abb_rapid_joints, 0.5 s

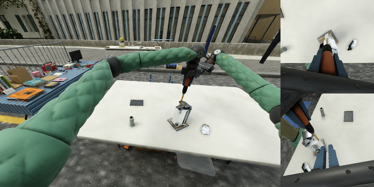R joints 78 42 -56 67 -62 107 -80, 903 -327 371, -30 64 -70, 91 42 -1, 8. L joints 97 3 -86 78 -84 95 61, 787 -237 356, -1 0 -100, -23 -97 0, 30. Torso joints 663. Base. Camera 155 6 680, 82 12 -56, 14 -99 -1
T_ROB_R: MoveAbsJ [77.6,41.6,-56.4,66.7,-62.2,107.0,-80.4], vmax, fine, tool0;
T_ROB_R: g_MoveTo 8.3;
T_ROB_L: MoveAbsJ [97.1,3.4,-86.1,77.7,-83.8,95.5,61.3], vmax, fine, tool0;
T_ROB_L: g_MoveTo 29.6;
Set_torso [662.6];
Set_base [0.0,0.0,0.0];

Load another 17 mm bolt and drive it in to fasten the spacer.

T_ROB_R: MoveAbsJ [77.6,41.6,-56.3,66.9,-62.2,107.0,-80.3], vmax, fine, tool0;
T_ROB_R: g_MoveTo 9.2;
T_ROB_L: MoveAbsJ [97.4,3.4,-86.3,77.9,-84.0,95.8,61.4], vmax, fine, tool0;
T_ROB_L: g_MoveTo 0.0;
